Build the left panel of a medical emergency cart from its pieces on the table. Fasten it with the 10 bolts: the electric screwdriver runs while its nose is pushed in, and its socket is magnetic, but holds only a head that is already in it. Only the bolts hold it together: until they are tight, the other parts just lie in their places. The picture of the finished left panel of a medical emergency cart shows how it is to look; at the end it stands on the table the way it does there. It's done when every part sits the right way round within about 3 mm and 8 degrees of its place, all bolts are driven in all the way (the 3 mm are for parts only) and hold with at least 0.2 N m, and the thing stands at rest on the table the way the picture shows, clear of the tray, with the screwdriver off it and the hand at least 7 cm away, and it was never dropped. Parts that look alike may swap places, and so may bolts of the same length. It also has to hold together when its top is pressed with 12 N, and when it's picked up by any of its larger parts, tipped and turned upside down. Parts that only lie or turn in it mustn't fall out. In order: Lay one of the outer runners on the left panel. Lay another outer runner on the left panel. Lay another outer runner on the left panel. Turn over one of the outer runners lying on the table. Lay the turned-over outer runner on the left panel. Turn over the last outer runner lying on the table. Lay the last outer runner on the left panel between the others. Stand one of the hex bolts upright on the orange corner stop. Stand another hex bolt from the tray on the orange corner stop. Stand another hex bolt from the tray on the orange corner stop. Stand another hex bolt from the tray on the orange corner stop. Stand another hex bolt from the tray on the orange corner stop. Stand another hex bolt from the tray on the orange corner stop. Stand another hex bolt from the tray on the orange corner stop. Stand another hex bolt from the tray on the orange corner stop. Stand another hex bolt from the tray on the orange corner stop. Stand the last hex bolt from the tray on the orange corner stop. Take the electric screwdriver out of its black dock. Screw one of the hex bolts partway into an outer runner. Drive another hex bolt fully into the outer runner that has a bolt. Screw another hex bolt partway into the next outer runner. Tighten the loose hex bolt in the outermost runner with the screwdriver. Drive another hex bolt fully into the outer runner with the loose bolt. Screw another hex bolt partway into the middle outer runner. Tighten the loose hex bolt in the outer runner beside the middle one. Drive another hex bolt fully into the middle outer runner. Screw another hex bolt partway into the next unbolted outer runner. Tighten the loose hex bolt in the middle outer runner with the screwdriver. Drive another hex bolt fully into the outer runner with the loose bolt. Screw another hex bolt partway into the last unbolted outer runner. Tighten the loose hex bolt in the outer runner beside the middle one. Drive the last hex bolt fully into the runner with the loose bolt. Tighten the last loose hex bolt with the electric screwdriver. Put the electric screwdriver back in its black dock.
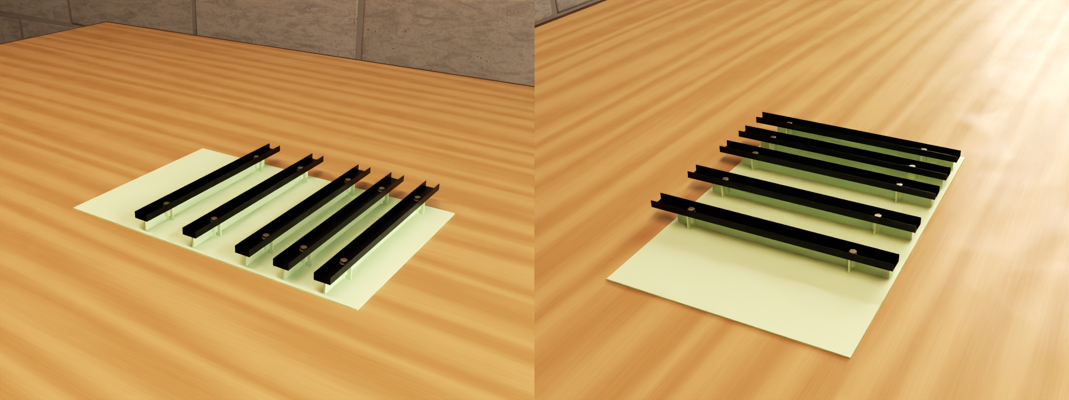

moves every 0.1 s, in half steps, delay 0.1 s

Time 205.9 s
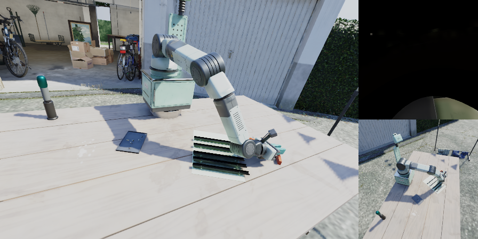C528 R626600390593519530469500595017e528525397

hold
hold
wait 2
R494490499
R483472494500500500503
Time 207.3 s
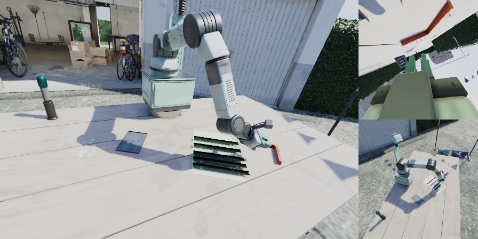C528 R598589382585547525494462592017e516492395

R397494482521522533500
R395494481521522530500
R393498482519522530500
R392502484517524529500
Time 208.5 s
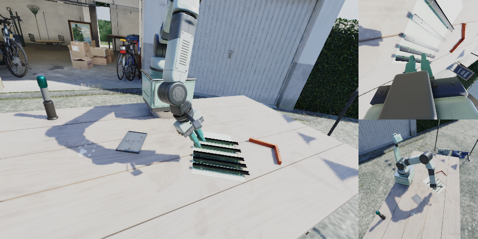C528 R527589373552585510570451552017e501466402

R392504502507532526500
R389506503505536525500
R391508504505536525500
R394508503504538524500
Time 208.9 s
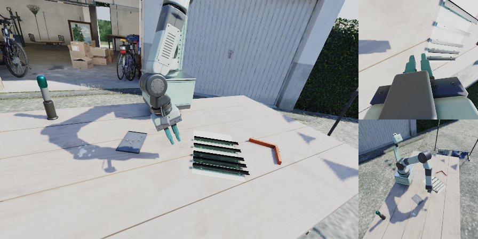C528 R499590374536593503590465526017e497462403

R395510504501540525500
R396516506500544527500e496506496
R399520510498546526500
R403522510494550526500
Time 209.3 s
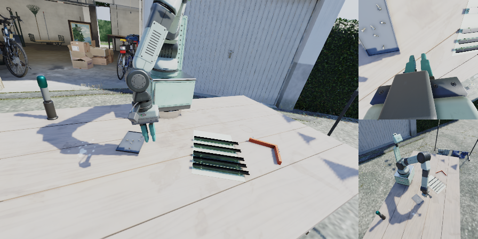C528 R479592375520598496598480499017e495462403

R415524509492550525500
R434524507491544522500e487514489
R452526507492534516500
R474528507496518509500
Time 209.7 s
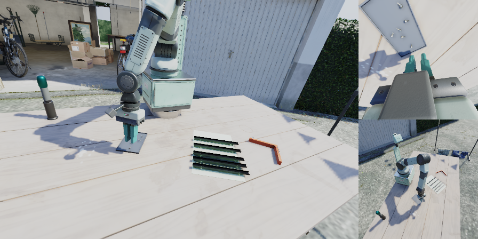C528 R459598377497599487592498461017e490466400

R488526505497506505500
R495520502499502502500
R501514498
R503510499
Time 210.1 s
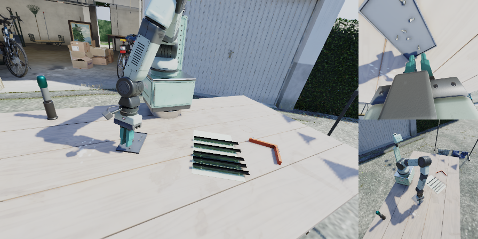C528 R456603378493599486590500456017e491471397

hold
hold
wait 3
R500502500
hold
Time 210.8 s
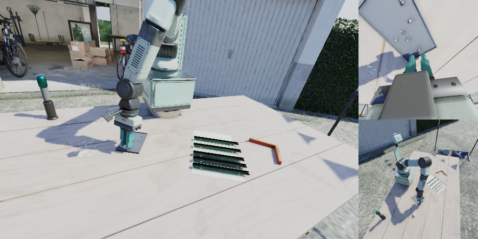C528 R457604378493599486590500456017e492472397

R500500500
hold
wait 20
R501506498
R504520497
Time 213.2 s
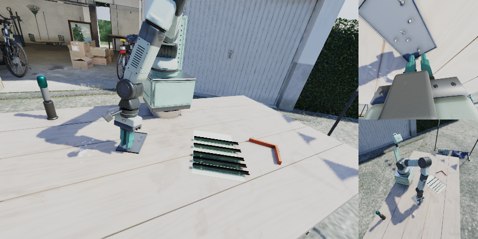C528 R457604378493599486590500456017e492472397

R506526496
R504518497
hold
R500502500
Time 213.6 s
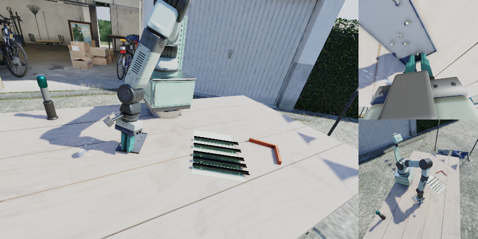C528 R458609378494599486590500457017e493476395

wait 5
R500500500500500500497
hold
hold
R500500500500500500497
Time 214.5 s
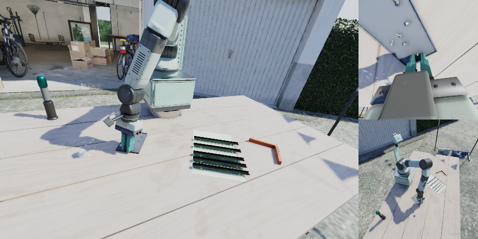C528 R458609378494599486590500457014e493476395

hold
R500500500500500500497
hold
R500500500500500500497
